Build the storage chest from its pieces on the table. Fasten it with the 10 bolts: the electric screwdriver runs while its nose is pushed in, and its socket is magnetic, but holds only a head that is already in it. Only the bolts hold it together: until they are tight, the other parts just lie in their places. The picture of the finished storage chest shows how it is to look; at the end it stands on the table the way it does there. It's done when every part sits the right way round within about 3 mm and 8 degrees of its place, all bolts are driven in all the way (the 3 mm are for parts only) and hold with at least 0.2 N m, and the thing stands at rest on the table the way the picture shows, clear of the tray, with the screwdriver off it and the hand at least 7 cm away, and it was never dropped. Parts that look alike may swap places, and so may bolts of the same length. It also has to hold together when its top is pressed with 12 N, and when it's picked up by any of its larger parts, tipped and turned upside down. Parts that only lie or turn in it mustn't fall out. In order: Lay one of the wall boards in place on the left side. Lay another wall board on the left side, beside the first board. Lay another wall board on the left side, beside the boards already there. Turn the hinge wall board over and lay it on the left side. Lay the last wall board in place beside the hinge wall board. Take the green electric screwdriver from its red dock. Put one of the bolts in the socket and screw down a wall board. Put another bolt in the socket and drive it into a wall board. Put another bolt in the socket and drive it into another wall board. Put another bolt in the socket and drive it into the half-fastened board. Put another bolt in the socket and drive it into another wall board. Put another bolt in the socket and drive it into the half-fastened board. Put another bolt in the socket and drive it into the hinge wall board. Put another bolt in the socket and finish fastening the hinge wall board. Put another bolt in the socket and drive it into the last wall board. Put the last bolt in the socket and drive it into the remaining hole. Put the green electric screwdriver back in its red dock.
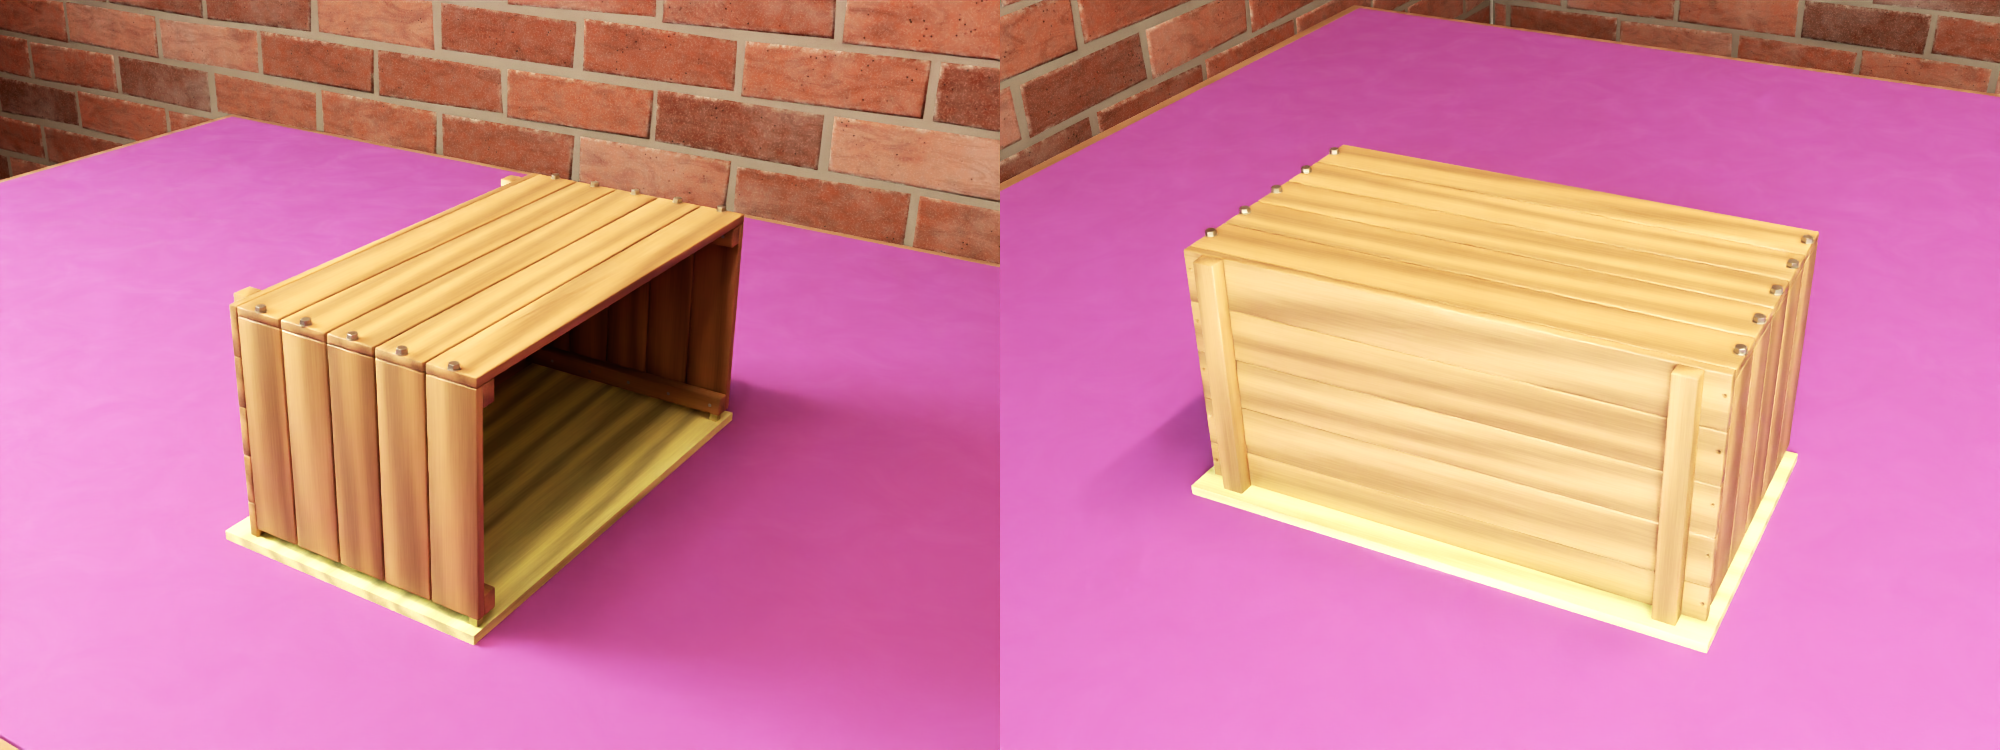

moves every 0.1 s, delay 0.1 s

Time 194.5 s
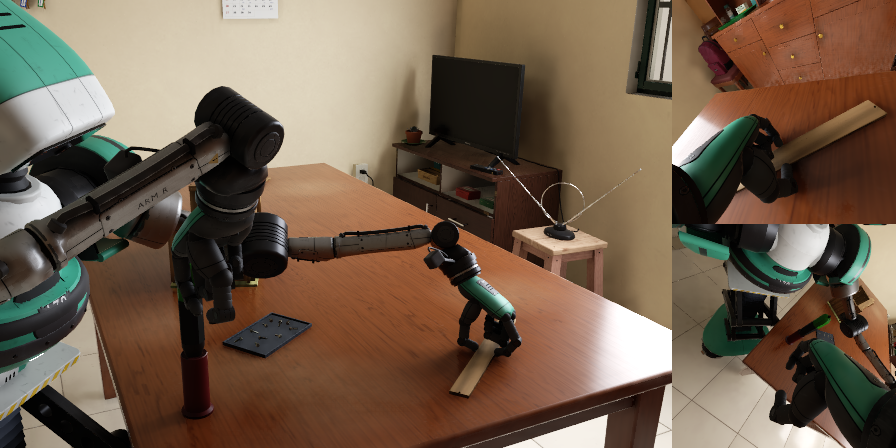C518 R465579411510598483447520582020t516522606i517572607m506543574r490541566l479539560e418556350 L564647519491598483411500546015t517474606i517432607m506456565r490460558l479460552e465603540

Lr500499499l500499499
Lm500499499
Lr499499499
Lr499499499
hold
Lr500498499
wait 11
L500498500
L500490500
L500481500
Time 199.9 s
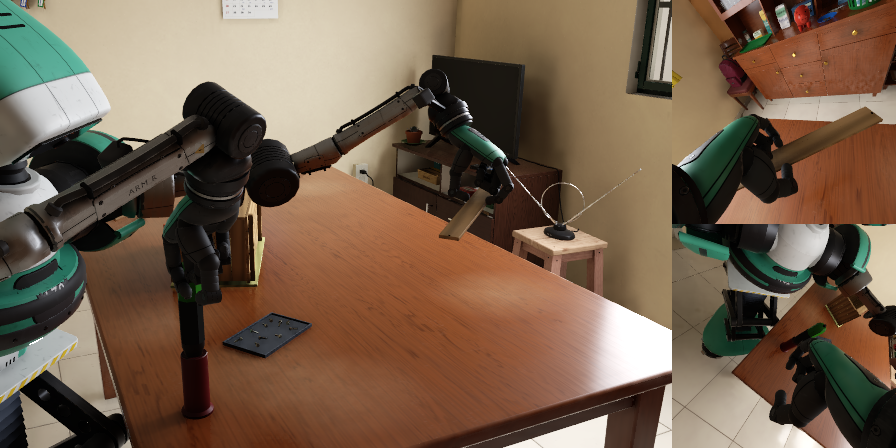C518 R460579424510598483447520582020t516522606i517572607m506543574r490541566l479539560e413556362 L558581531491598483411500546016t517474607i517432607m506455563r490457556l478458551e468571549

B476528500
B474530500
B472533500
B471535501
B469537501
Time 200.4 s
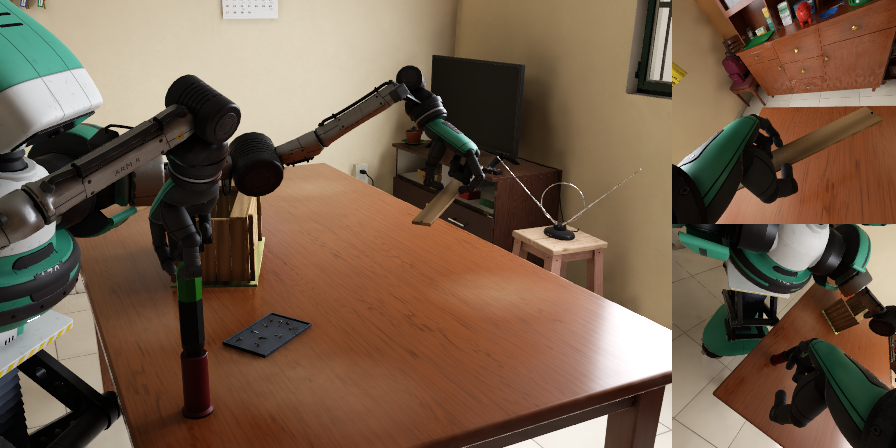C518 R451579442510598483447520582020t516522606i517572607m506543574r490541566l479539560e405556379 L549581550491598483411500546016t517474607i517432607m506455563r490457556l478458551e460571567

B467538500
Lt500491496 B465540500
B464542500
B463543500
B463545500
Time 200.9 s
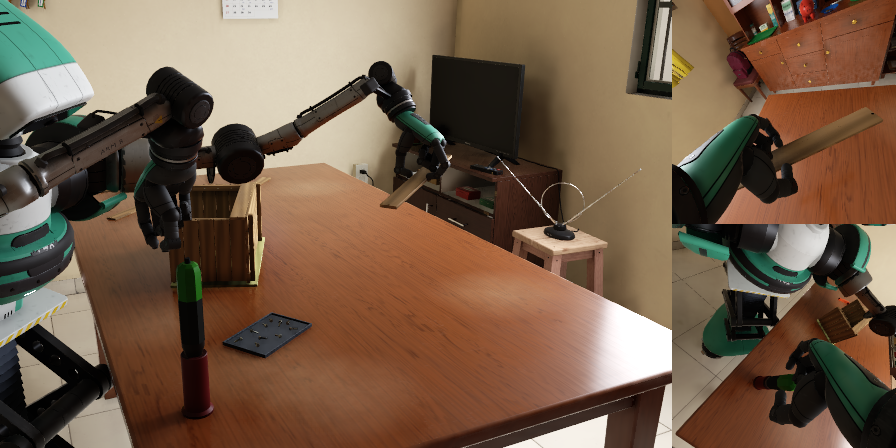C518 R439579467510598483447520582020t516522606i517572607m506543574r490541566l479539560e394556404 L537581575491598483411500546016t517474607i517432607m506455563r490457556l478458551e448571591

B462546501
Lt500491497 B460547500
B459547500
B459548500
B459548501
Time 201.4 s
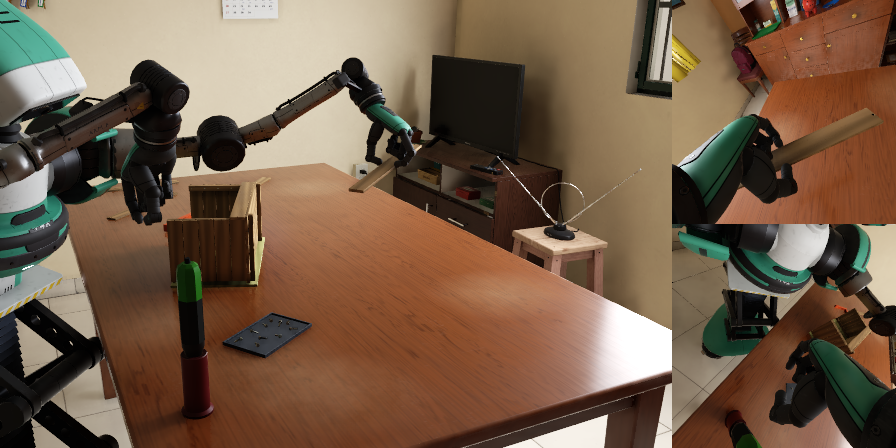C518 R426579496511598483447520582020t516522606i517572607m506543574r490541566l479539560e380556432 L524581604491598483411500546016t517474607i517432607m506455563r490457556l478458551e435572619

B458549500
B458549500
B458549500
B459549501
B459549500
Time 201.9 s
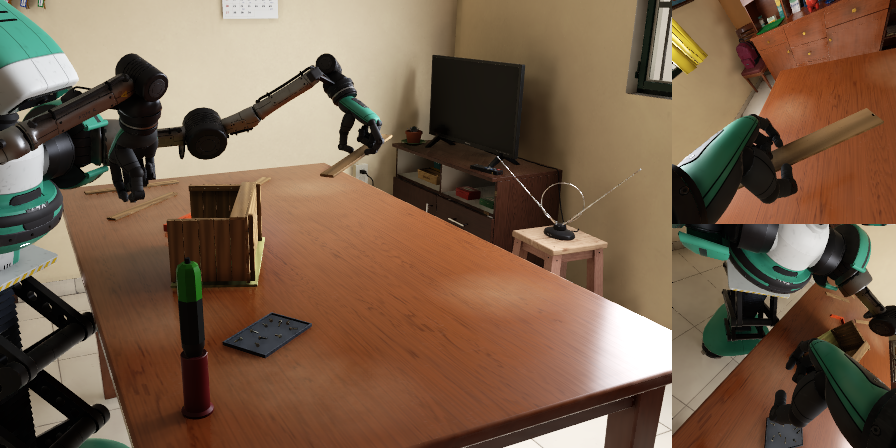C518 R412579526511598483447520582020t516522606i517572607m506543574r490541566l479539560e366556462 L510581634491598483411500546016t517474607i517432607m506455563r490457556l478458551e421572649

B459548500
B460547500
B461546500
B462545500
B462544501
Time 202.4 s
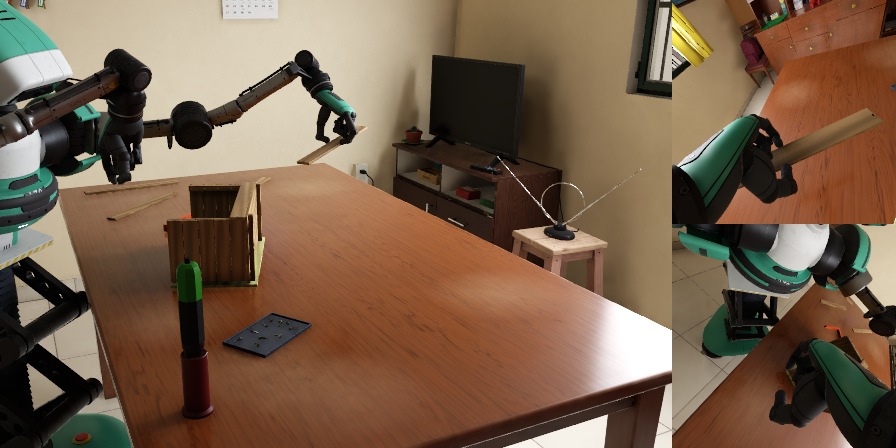C518 R398579555511598483447520582020t516522606i517572607m506543574r490541566l479539560e353556492 L496581663491598483411500546016t517474607i517432607m506455563r490457556l478458551e407571679

B463543501
B465541500
B467539500
B468537500
B469536500
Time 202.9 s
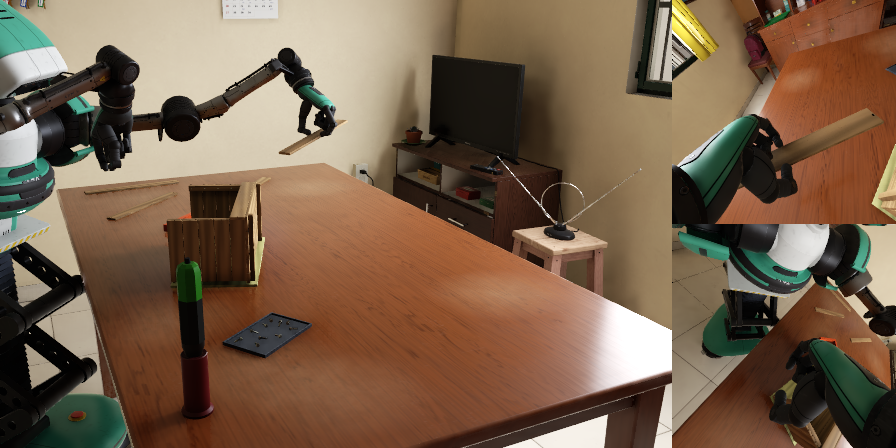C518 R386579581511598483446520582020t516522606i517572607m506543574r490541566l479539560e341556518 L484581689491598483411500546016t517474607i517432607m506455563r490457556l478458551e394571705

B471534500
B473532500
B475529500
B477527500
B479524501
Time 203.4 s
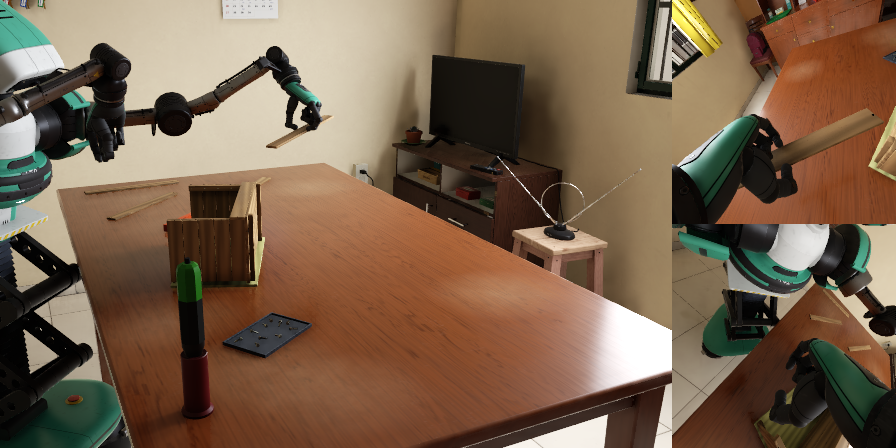C518 R377579601511598483446520582020t516522606i517572607m506543574r490541566l479539560e331556538 L474581709491598483411500546016t517474607i517432607m506455563r490457556l478458551e385572726

B482522500
B484520500
B486517500
B488514500
B490511500
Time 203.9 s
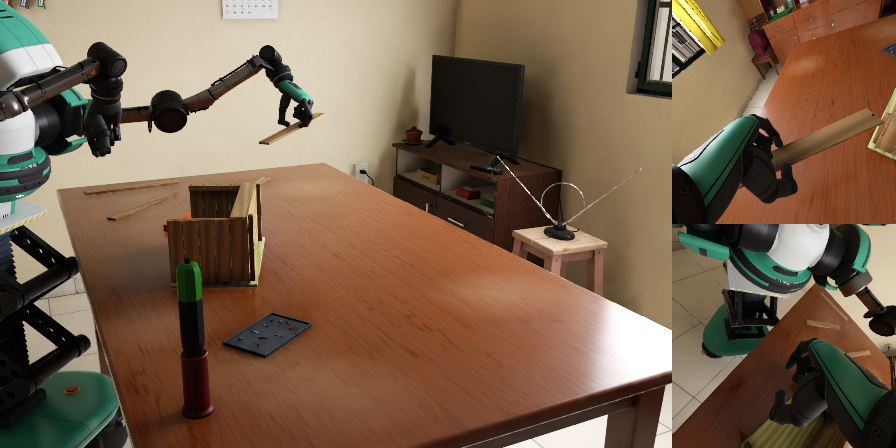C518 R371579613511598483446520582020t516522606i517572607m506543574r490541566l479539560e325556551 L469581722491598483411500546016t517474607i517432607m506455563r490457556l478458551e379572739

B493508500
B495505500
hold
hold
hold
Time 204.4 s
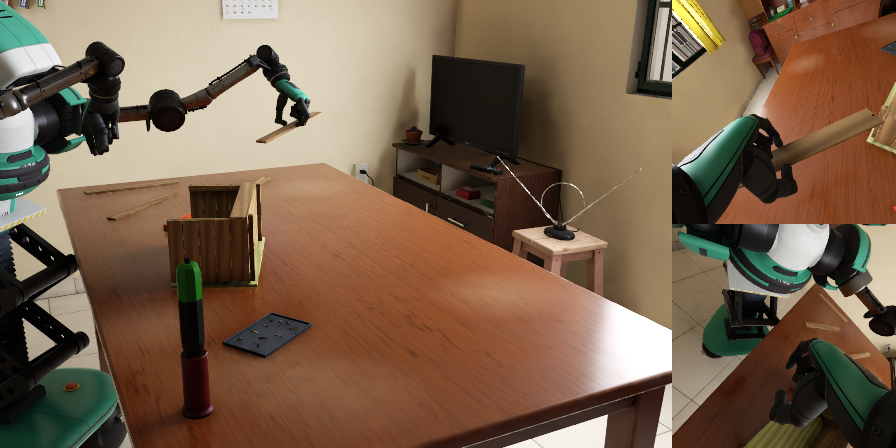C518 R369579617511598483446520582020t516522606i517572607m506543574r490541566l479539560e322556556 L467581725491598483411500546016t517474607i517432607m506455563r490457556l478458551e376572743

hold
hold
hold
hold
hold
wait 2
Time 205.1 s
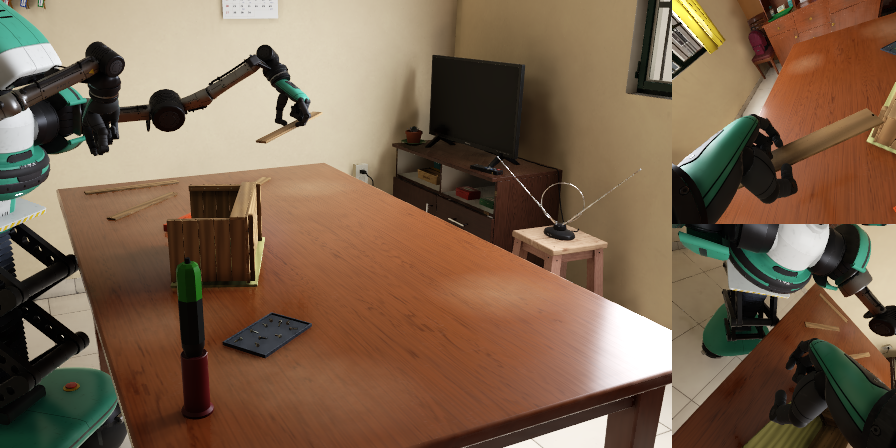C518 R369579617511598483446520582020t516522606i517572607m506543574r490541566l479539560e322556556 L467581725491598483411500546016t517474607i517432607m506455563r490457556l478458551e376571743

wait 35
L499500497
L496501491500498499500
L492503482499497499500
L488505472499495498500
L486505463499494498500
L485505459499493498500
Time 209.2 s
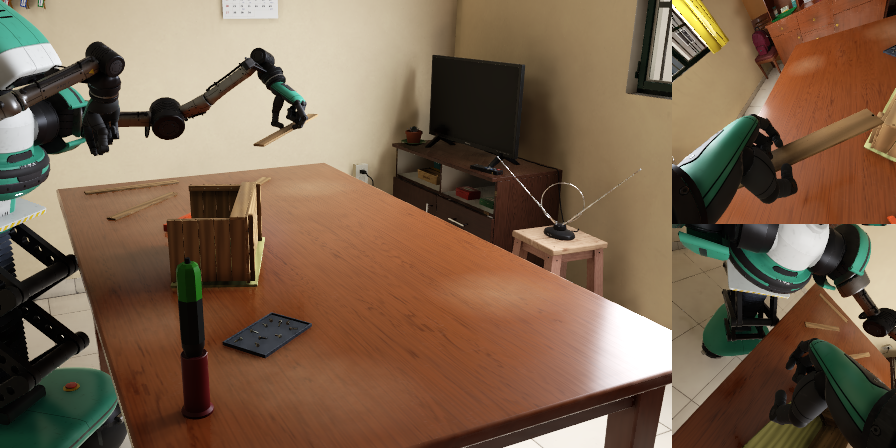C518 R369579617511598483446520582020t516522606i517572607m506543574r490541566l479539560e322556556 L464583718494598482409502542016t516474607i517432607m506455563r490457556l478458551e375579745

L486505458498493498500
L486505457498494498500
L485505457498494498500
L484504457498493498500
L483504457498493498500
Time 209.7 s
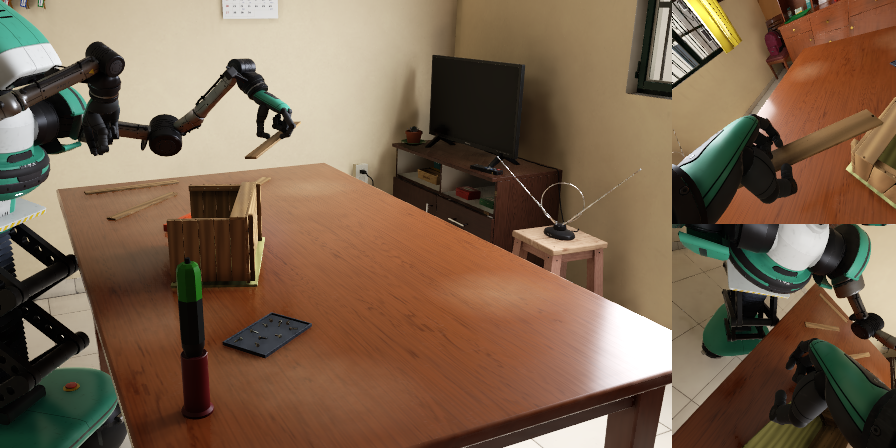C518 R369579617511598483446520582020t516522606i517572607m506543574r490541566l479539560e322556556 L457585696500598479405507530016t516474607i517432607m506455563r490457556l478458551e374591744

L484505457499494498500
L485506458499494497500
L485506457499493497500
L485505456498493498500e503505482
L486504456499493498500
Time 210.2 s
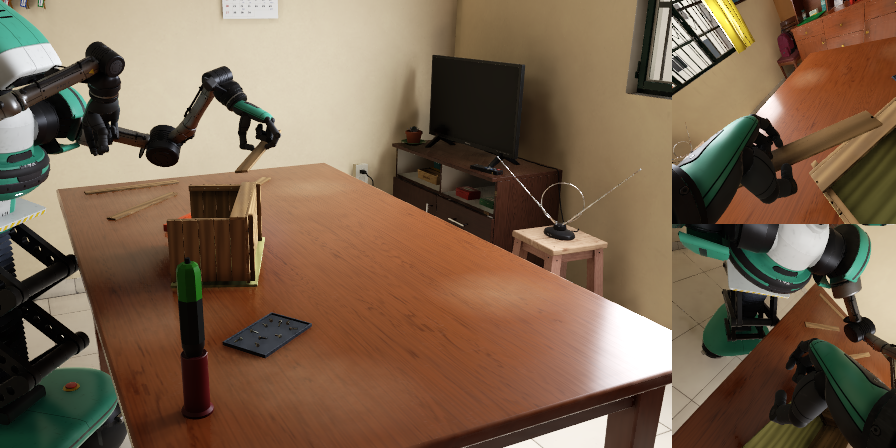C518 R369579617511598483446520582020t516522606i517572607m506543574r490541566l479539560e322556556 L449588674508597477402512518015t516474607i517432607m506455563r490457556l478458551e374597737

L486504457499493497500
L485505457499493497500
L484506457499493498500
L484505457498494498500
L484507458498494497500
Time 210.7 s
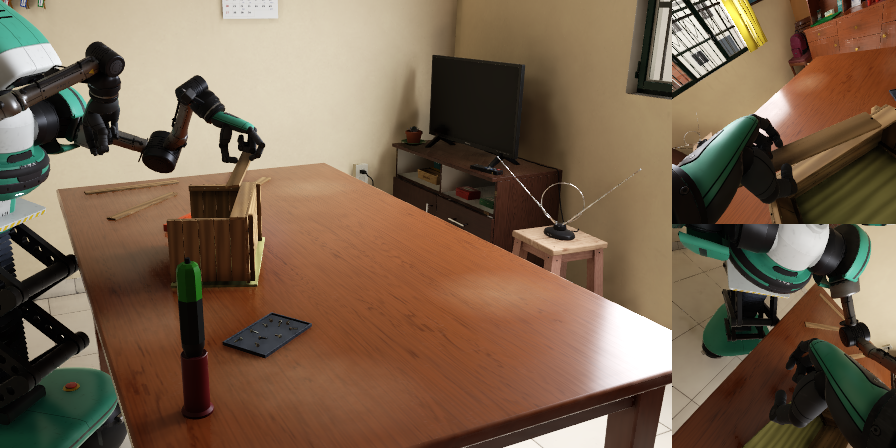C518 R369579617511598483446520582020t516522606i517572607m506543574r490541566l479539560e322556556 L442591651515596477401516505015t516474607i517432607m506455563r490457556l478458551e375598724

L485511462499494497500
L488514469499495498500
L494516483500497499500
L498515495e498505500
L500508500
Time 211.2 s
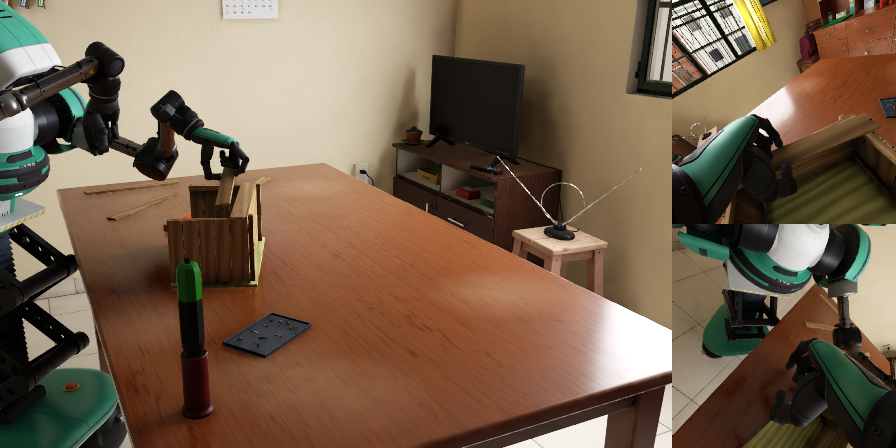C518 R369579616511598483446520582020t516522606i517572607m506543574r490541566l479539560e322556556 L436597634521595477402520495015t516474607i517432607m506455563r490457556l478458551e374601712

L500502501499500500500
hold
L499499500
hold
hold
hold
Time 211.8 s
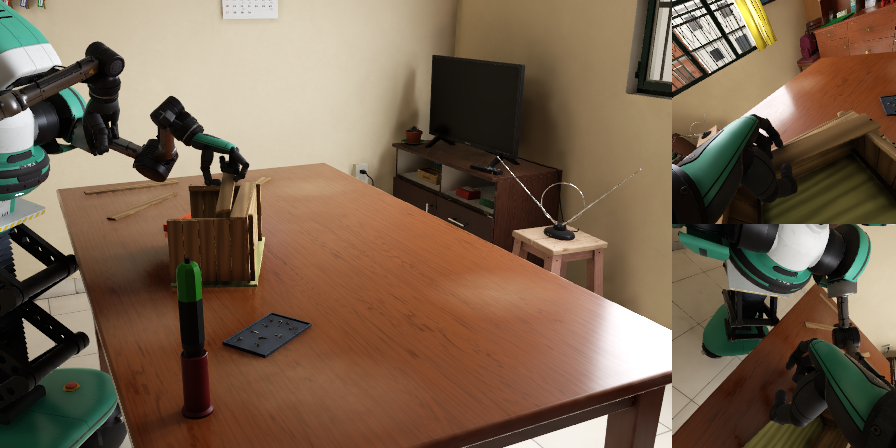C518 R369579616511598483446520582020t516522606i517572607m506543574r490541566l479539560e322556556 L436599634521595476402520495015t516474607i517432607m506455563r490457556l478458551e374602713

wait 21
Lt501491497
hold
hold
hold
hold
hold
hold
hold
hold
hold
hold
hold
hold
L500501500499500500500
L499507500496501500500
L498512500494501499500
L497515500492501499500
L497513499492501499500
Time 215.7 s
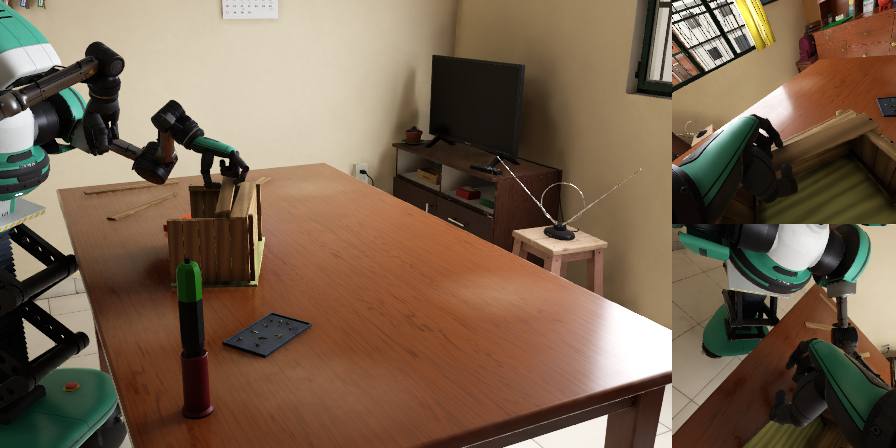C518 R369579616511598483446520582020t516522606i517572607m506543574r490541566l479539560e322556556 L436602634521594472402520495015t517474607i517432607m506455563r490457556l478458551e373605715

L498511500494501500500
L499508501
L499506500
L499505500
hold
